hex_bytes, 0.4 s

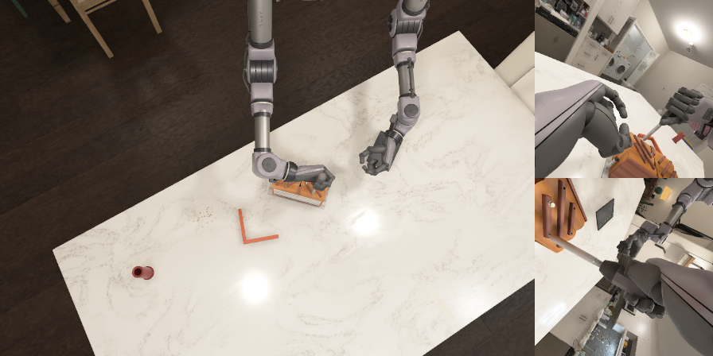R 190 1099 275, 63 26 -74, 74 8 66, 0, tips 64 97 78, 20 33 76, 5 29 63, -10 28 59, -27 40 71. L 311 1159 392, -92 26 -28, -28 6 96, 1, tips 15 -35 108, 22 -58 110, 5 -44 74, -11 -40 66, -27 -38 59. Base. Camera 1358, 0 96 29, 100 0 0

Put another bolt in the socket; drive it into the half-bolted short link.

8187FE7F4800800800FFF800800800800800800800800800800800800800800800800800800800800800FCD800800800800800800800800800800800800800800800800800800
